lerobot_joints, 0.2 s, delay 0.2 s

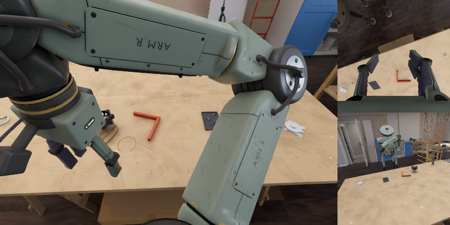R joints 40 111 -40 131 -40 109 -49, 404 128 280, 3 -2 -100, 36 93 -1, 75. Torso joints 578. Base. Camera 239 -3 553, 73 -3 -68, -4 -100 0
{"j1.pos": 39.7, "j2.pos": 111.3, "j3.pos": -39.8, "j4.pos": 131.4, "j5.pos": -40.2, "j6.pos": 108.9, "j7.pos": -49.0, "grip.pos": 63, "t1.pos": 578.4, "forward.pos": 0.0, "left.pos": 0.0, "turn_left.pos": 0.0}

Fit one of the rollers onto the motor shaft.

{"j1.pos": 59.1, "j2.pos": 111.7, "j3.pos": -43.7, "j4.pos": 136.8, "j5.pos": -43.5, "j6.pos": 107.2, "j7.pos": -28.0, "grip.pos": 25, "t1.pos": 580.9, "forward.pos": 0.0, "left.pos": 0.0, "turn_left.pos": 0.0}
